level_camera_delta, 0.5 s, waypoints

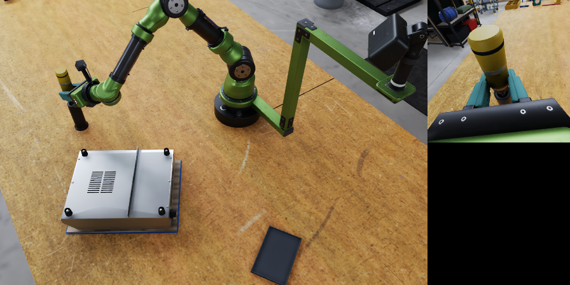R -473 836 948, -77 41 50, 54 0 84, 36. Camera 997, 0 75 66, 100 1 0

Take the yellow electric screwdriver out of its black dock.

R500471500500500500490
